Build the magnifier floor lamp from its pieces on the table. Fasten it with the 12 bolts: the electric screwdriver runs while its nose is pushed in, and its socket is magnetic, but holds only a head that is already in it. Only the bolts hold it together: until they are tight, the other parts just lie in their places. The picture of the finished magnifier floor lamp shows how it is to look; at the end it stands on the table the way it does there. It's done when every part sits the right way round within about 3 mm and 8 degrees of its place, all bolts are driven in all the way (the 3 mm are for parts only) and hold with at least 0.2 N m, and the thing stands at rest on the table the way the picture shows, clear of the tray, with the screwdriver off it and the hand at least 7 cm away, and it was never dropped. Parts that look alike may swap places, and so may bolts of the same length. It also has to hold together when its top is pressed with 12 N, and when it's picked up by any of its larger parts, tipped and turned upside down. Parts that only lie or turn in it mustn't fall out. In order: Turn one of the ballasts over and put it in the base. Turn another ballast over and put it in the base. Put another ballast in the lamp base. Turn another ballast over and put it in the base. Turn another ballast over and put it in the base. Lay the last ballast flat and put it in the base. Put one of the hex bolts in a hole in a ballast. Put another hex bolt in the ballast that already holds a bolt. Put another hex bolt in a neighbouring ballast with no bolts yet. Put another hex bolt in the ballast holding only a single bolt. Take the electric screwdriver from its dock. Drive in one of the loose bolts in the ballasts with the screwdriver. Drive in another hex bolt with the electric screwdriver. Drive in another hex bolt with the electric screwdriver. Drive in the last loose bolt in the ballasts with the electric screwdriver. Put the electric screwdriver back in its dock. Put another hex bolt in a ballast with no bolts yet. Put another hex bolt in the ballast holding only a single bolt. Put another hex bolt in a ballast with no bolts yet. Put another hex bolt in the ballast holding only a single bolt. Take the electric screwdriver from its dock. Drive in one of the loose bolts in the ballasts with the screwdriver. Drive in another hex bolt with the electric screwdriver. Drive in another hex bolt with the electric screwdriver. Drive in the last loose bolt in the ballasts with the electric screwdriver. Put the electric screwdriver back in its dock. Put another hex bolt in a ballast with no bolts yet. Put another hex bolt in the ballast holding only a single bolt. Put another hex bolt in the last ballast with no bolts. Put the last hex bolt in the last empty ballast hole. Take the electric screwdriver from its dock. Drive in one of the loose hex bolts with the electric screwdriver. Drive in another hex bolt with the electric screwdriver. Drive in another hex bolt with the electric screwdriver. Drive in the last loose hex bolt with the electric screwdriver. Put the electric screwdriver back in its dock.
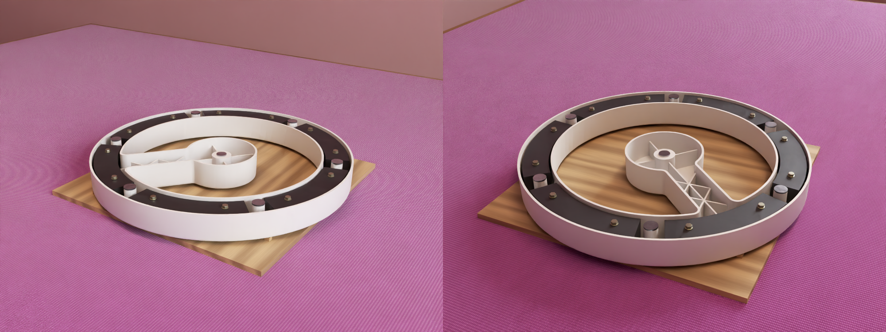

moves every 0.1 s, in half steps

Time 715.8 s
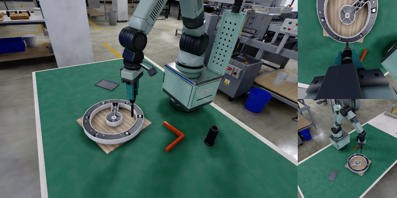C536 R488596390500600500539500592029e531479428

R394514511
R399516510
R395518509
R394520511
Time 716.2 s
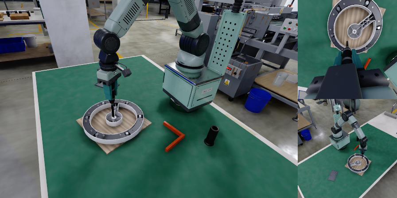C536 R465599392500600501539499592029e517488426

R396520511
R400520511
R405524510
R416526508
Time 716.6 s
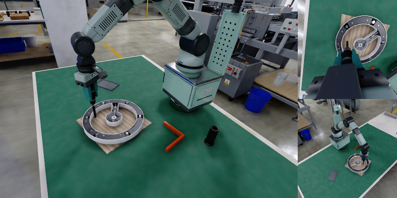C536 R444604395500600501539499592029e503500426

R434524506
R458518504
R478514501
R492508499
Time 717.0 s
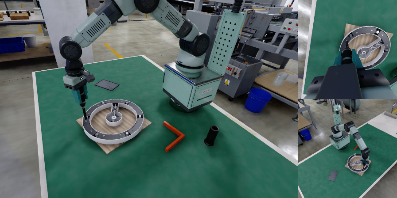C536 R434609396500600501539500592029e497508426

R498502499
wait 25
R500500500
R500504500
R502506501
